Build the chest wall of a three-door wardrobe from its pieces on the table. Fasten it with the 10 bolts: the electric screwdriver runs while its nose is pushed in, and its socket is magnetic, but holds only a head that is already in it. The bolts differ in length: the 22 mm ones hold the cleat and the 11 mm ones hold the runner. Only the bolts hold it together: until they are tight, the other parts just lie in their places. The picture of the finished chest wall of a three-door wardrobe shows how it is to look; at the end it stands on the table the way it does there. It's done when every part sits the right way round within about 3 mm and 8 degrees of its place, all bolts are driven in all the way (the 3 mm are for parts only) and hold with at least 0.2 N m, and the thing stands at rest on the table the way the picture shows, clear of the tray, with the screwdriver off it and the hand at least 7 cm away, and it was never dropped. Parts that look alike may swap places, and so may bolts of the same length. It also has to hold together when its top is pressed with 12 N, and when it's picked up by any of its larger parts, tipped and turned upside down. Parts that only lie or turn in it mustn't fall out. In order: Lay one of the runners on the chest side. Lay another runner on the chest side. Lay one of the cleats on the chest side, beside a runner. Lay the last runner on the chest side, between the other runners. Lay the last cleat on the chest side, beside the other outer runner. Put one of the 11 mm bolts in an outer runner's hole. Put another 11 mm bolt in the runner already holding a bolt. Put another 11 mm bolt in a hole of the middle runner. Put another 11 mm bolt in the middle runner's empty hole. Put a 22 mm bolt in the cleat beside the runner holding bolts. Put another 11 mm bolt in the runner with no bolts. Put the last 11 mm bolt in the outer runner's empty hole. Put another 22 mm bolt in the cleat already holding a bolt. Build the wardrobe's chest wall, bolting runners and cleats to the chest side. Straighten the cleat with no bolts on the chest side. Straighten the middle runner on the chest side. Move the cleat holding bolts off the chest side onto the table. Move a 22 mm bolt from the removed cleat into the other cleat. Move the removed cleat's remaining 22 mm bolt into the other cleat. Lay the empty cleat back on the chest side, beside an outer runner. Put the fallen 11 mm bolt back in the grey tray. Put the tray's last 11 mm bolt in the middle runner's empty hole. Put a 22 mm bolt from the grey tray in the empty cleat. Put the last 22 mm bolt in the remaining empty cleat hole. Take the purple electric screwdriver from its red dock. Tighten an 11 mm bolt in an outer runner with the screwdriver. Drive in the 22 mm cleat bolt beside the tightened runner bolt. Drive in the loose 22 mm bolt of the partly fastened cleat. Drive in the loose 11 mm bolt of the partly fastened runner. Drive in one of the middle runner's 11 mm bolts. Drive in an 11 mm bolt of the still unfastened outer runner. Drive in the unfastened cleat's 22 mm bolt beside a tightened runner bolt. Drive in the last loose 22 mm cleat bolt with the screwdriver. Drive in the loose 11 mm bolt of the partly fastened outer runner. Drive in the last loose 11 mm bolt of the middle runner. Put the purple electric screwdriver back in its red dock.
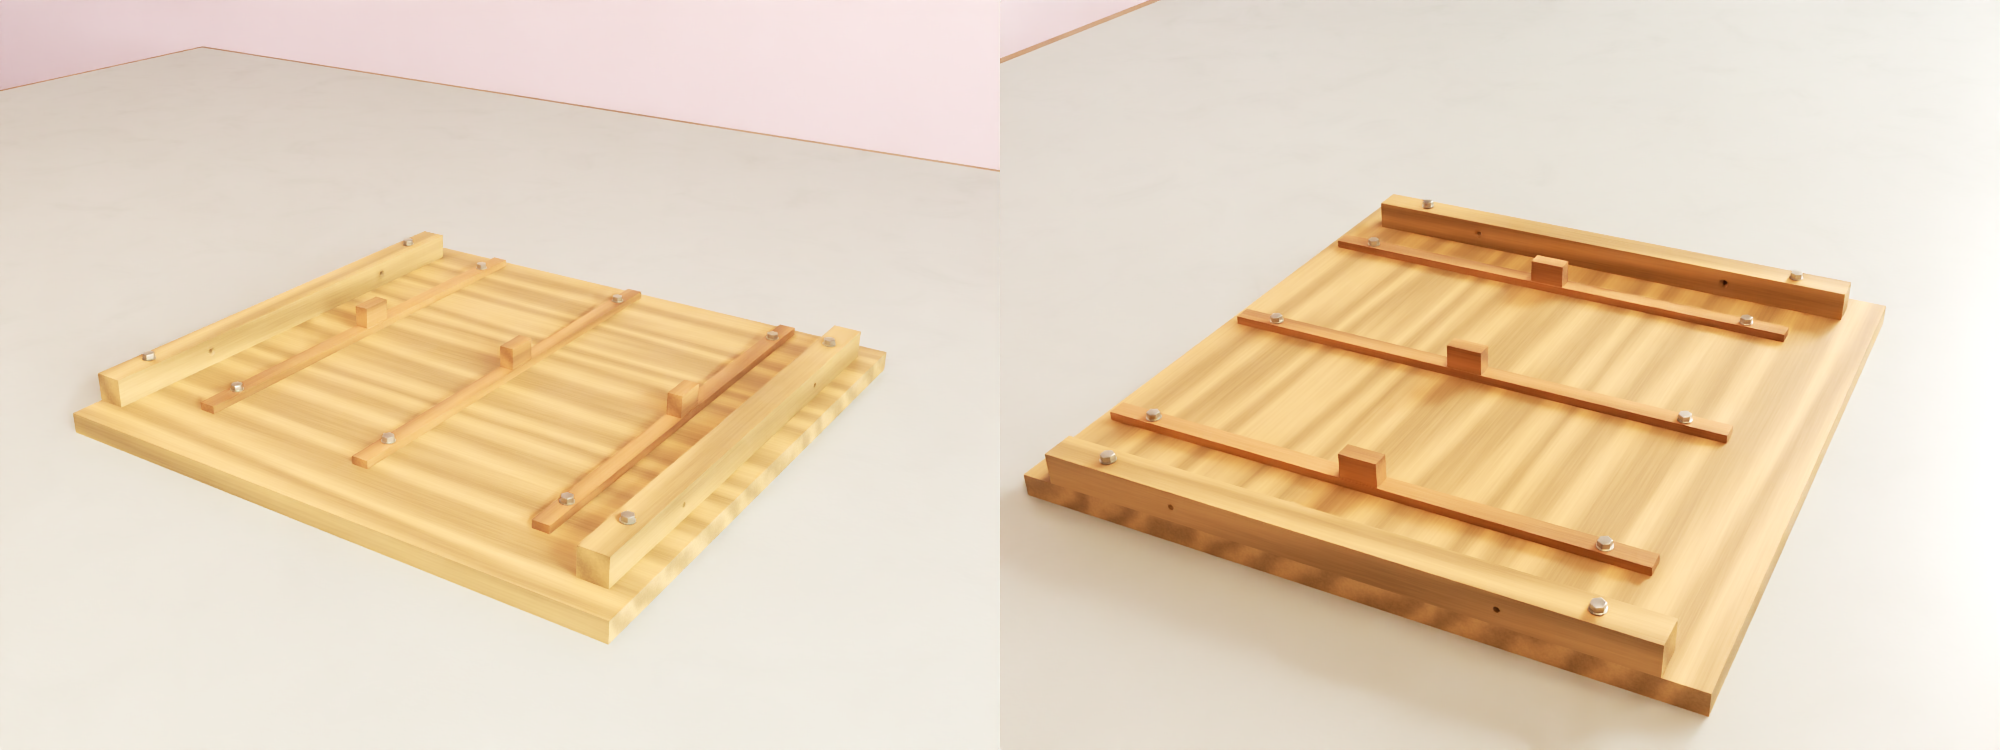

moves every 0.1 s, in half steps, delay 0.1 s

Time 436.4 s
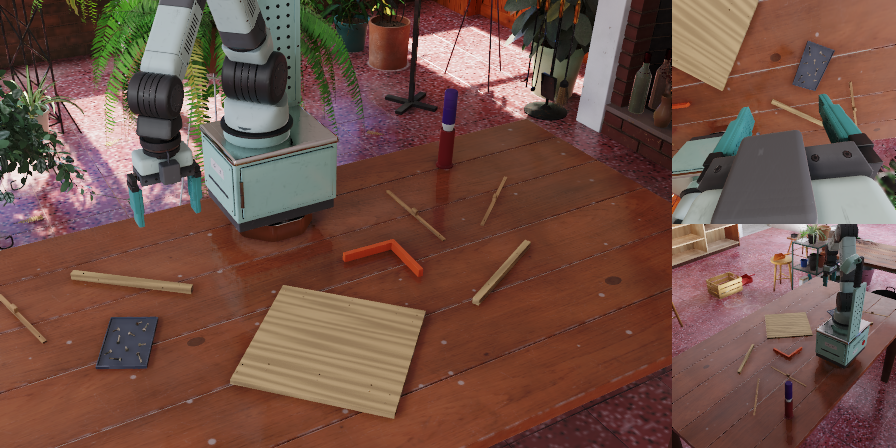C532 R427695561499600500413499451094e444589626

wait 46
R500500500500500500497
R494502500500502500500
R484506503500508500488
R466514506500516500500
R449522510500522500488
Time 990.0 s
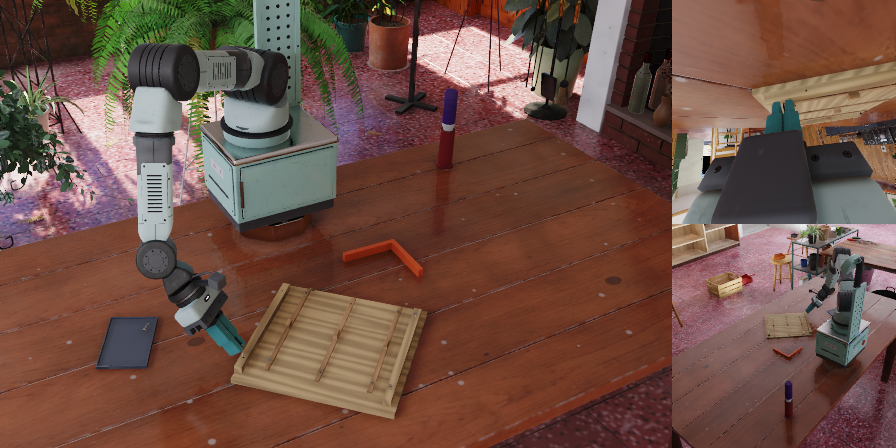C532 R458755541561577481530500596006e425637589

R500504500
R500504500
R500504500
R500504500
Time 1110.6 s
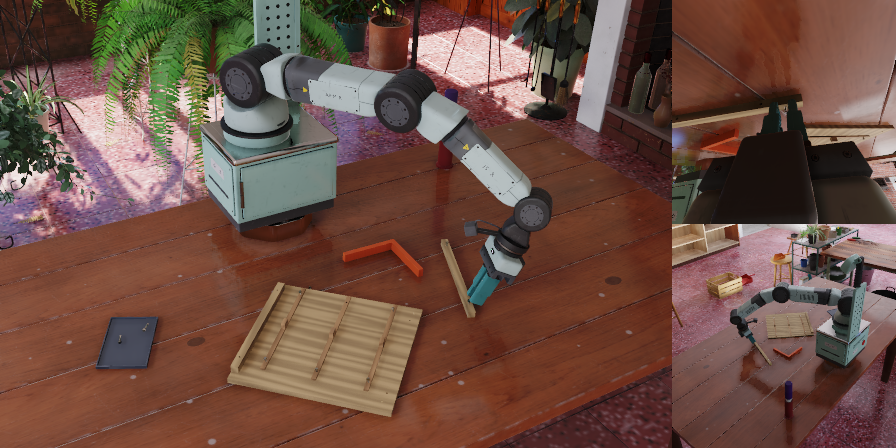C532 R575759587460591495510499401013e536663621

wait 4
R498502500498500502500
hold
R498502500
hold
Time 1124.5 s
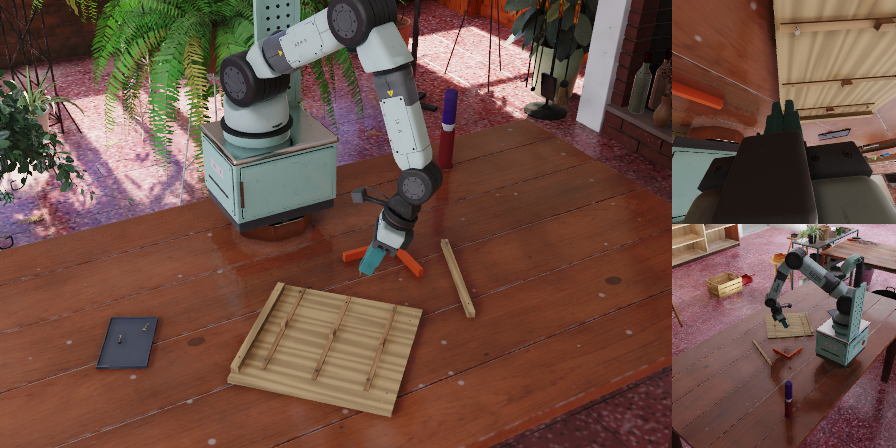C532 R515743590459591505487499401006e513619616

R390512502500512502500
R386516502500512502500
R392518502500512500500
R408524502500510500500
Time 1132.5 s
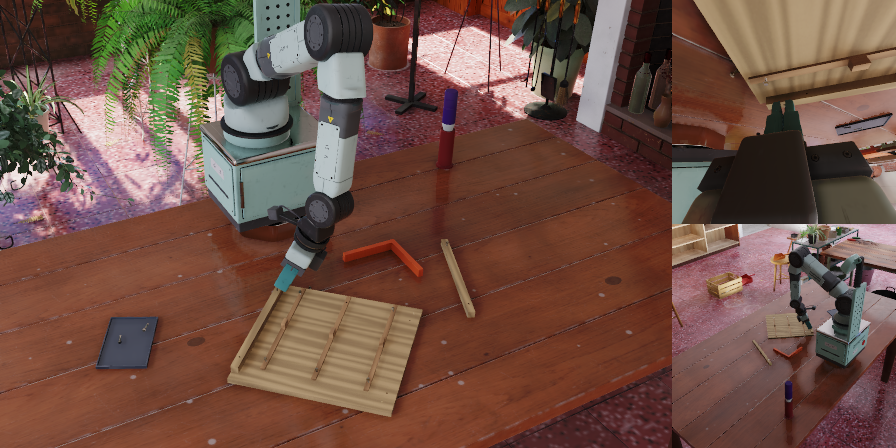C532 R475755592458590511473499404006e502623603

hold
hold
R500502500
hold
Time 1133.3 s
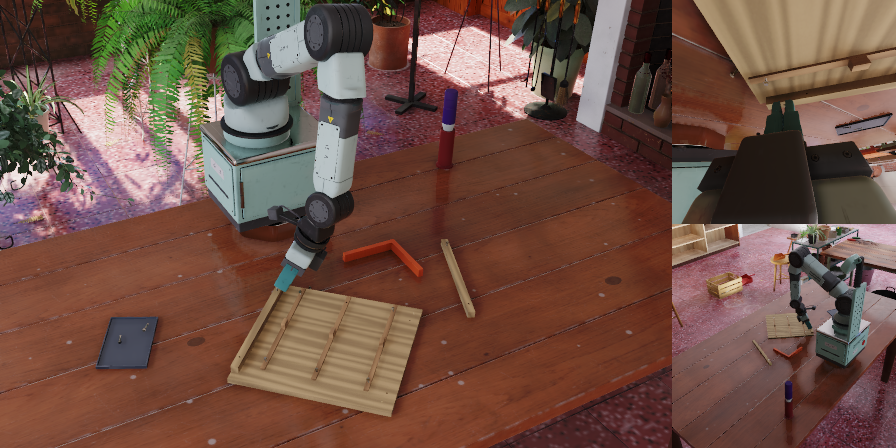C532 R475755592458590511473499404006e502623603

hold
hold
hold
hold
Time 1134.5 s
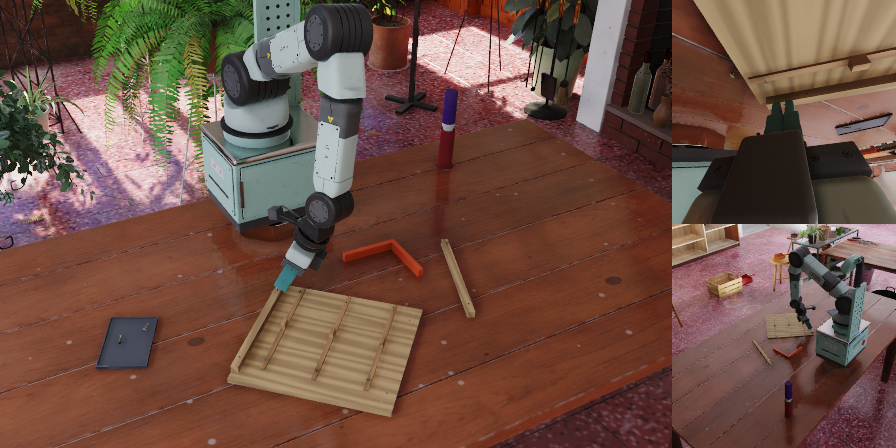C532 R475755592458590511473499404006e502623603

hold
hold
hold
R500500500
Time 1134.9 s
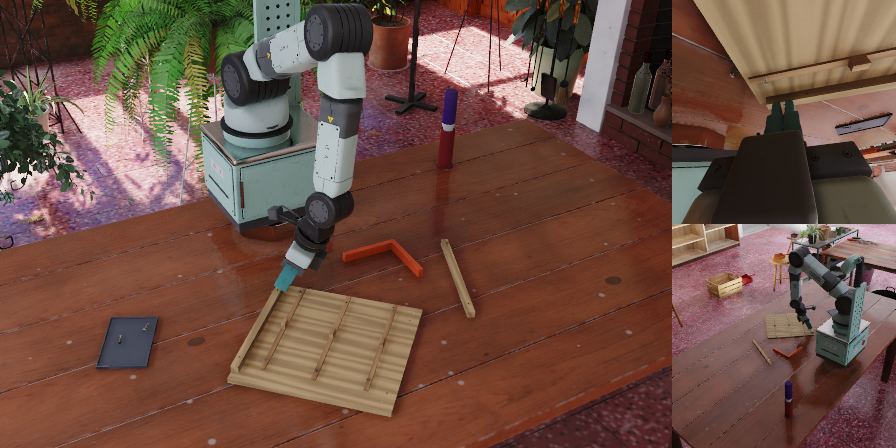C532 R475755592458590511473499404006e502623603

R500498500
R500498500500500498500
R498498502500498496500
hold
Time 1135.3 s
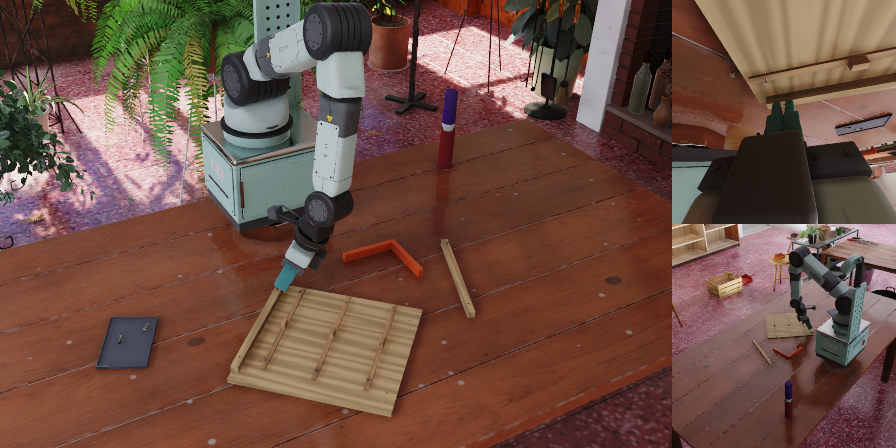C532 R475755592459591511473499404006e501622603

hold
hold
hold
hold
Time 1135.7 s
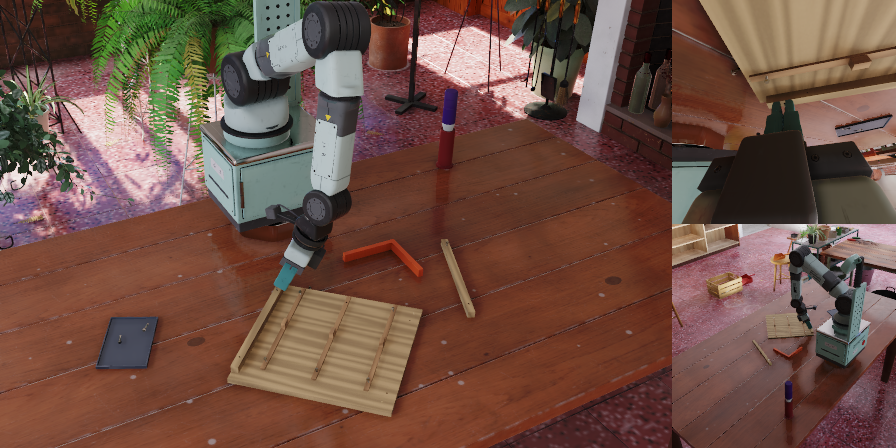C532 R474755592460591511473500404006e501622603

hold
hold
hold
hold
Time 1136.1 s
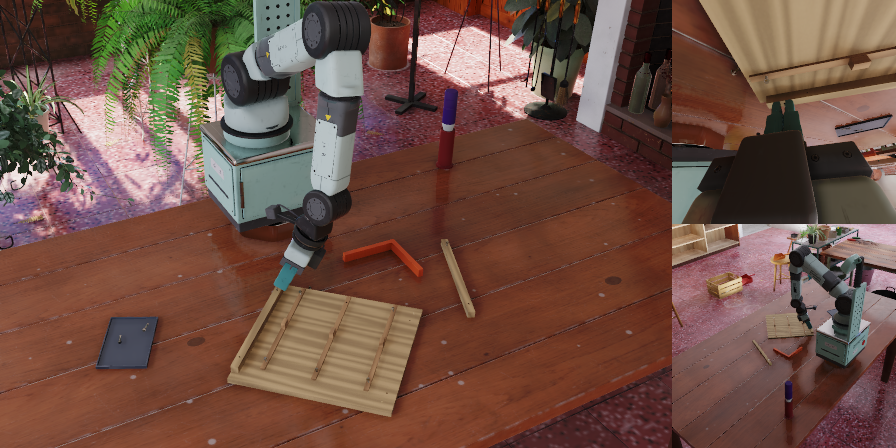C532 R474755592460591511473500404006e501622603

hold
hold
hold
hold
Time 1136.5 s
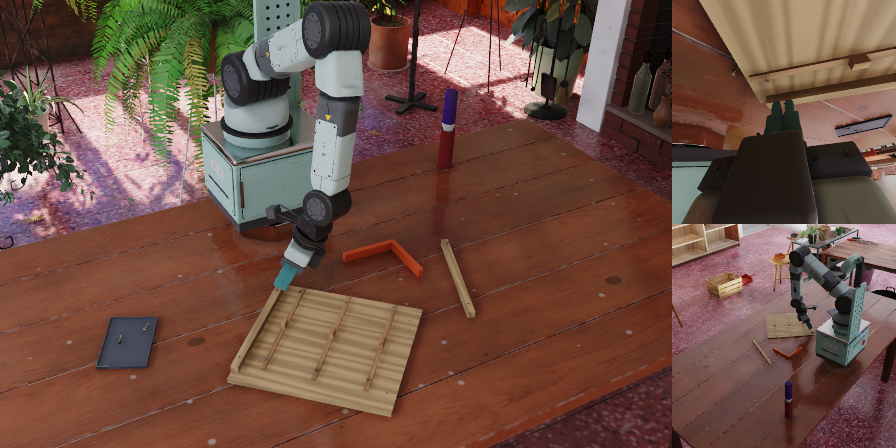C532 R474755592460591511473500404006e501622603

hold
hold
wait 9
R500500500500498498500
R500500500498496496500
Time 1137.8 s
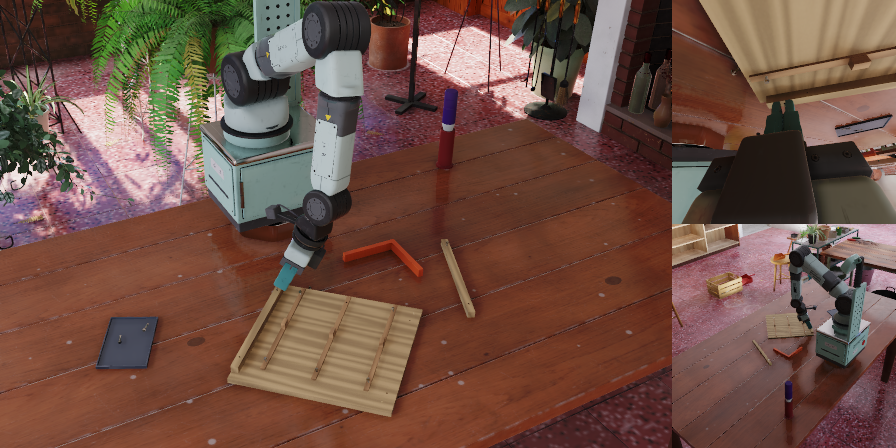C532 R474755592460591511474500404006e501622603

R502500500498496496500
hold
R500498500
hold
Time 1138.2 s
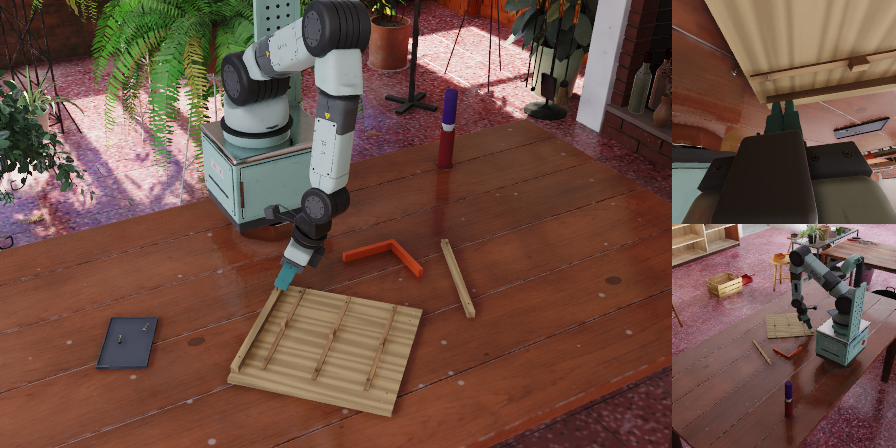C532 R475755592462592509476499403006e501621604

hold
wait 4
R500502500502500504500
R500502500502500506500
hold
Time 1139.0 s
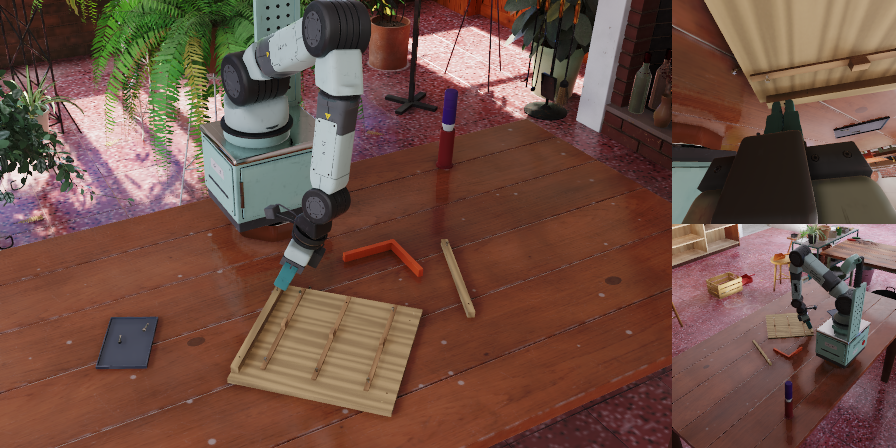C532 R474755592460591510476500403006e501621604

hold
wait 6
R500502500
hold
R500504500
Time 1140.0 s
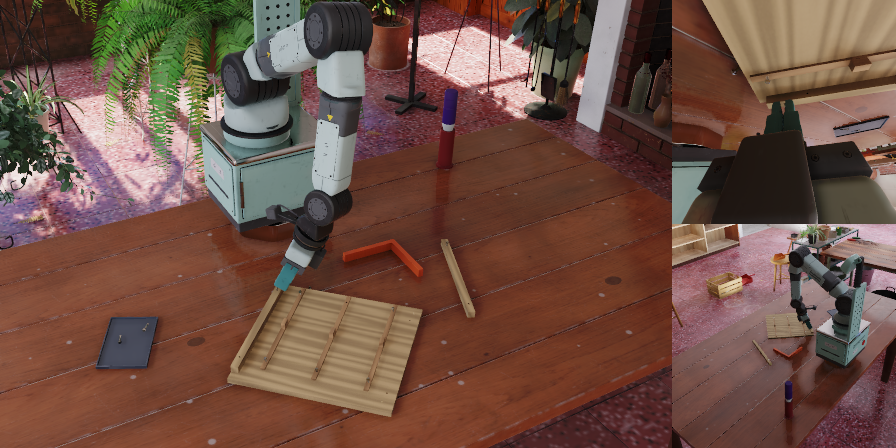C532 R474755592459591510476500403006e502622604

R500504500
R500504500
hold
hold
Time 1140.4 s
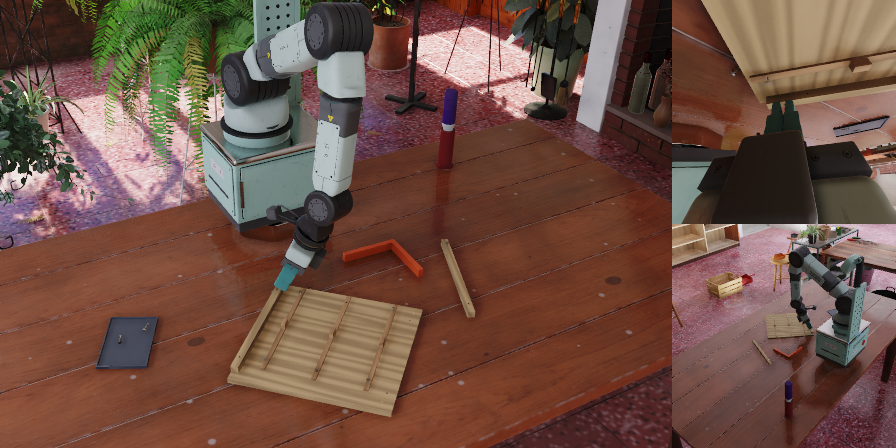C532 R474755592459591510476500403006e502622604

hold
hold
hold
R500502500
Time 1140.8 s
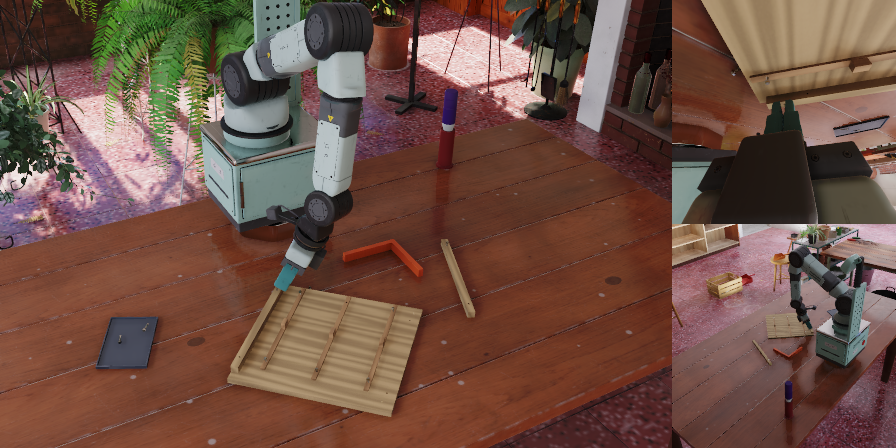C532 R475755592459591510476500403006e502622604

hold
R500504500
hold
hold
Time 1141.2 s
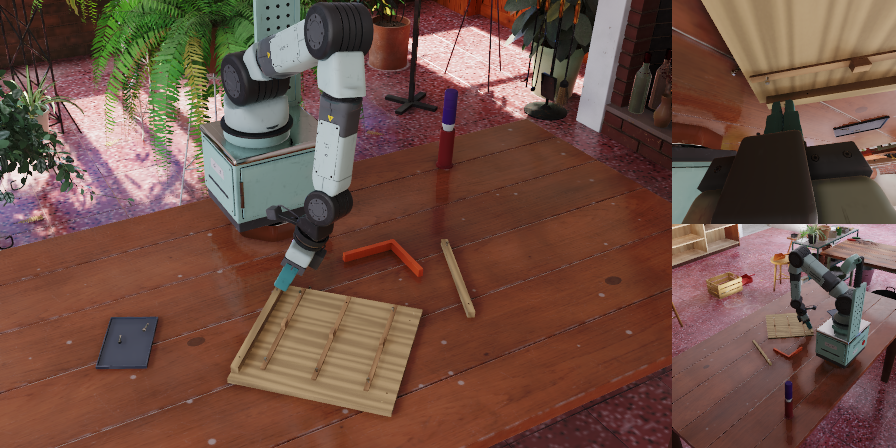C532 R475755592459591510476500403006e502622604

hold
hold
hold
hold
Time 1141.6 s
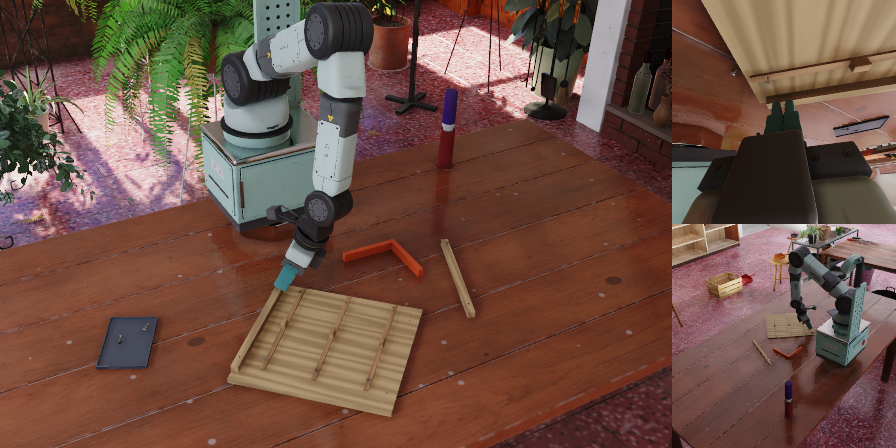C532 R475755592459591510476500403006e502622604

hold
hold
hold
hold
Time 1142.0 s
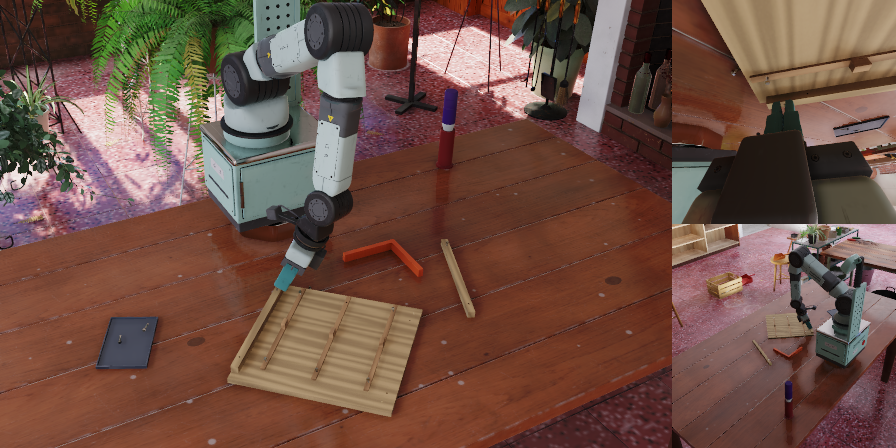C532 R475755592459591510476500403006e502622604

hold
hold
hold
hold
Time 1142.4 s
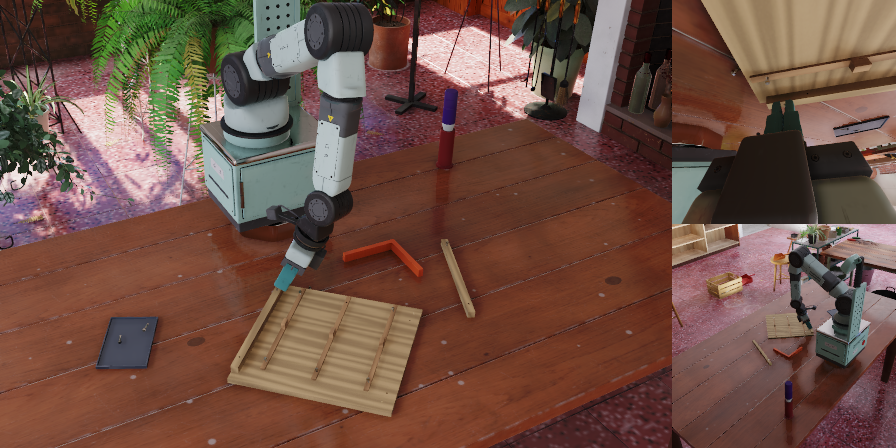C532 R475755592459591510476500403006e502622604

hold
hold
hold
hold
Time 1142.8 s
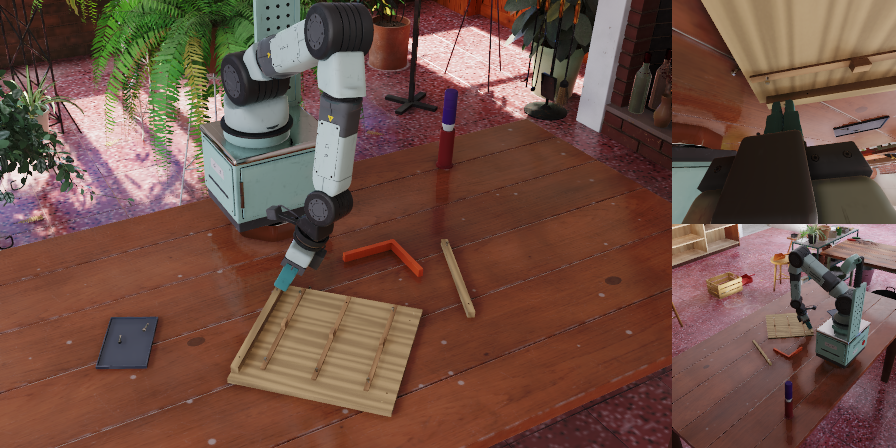C532 R475755592459591510476500403006e502622604

hold
hold
R500500500
R500498498
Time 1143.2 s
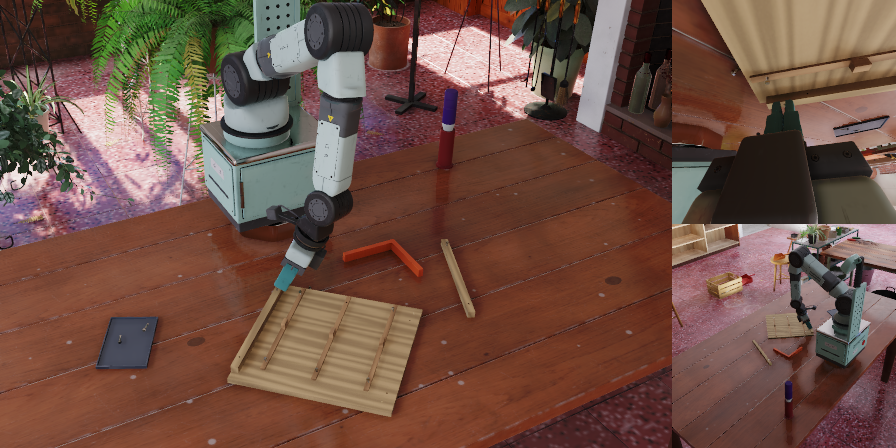C532 R475755592459591510476500403006e502622604

R500498500500502500500
R500498500500504500500
R500498500500504498500
hold
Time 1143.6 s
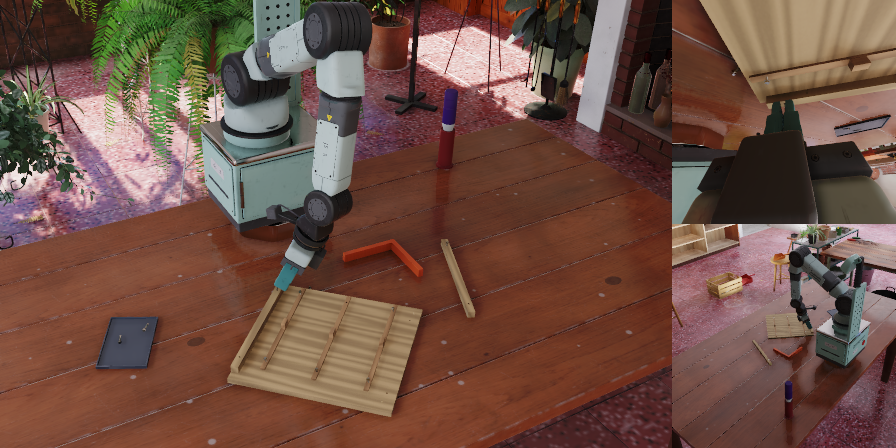C532 R475755592459591511474500403006e501622603

hold
hold
hold
hold
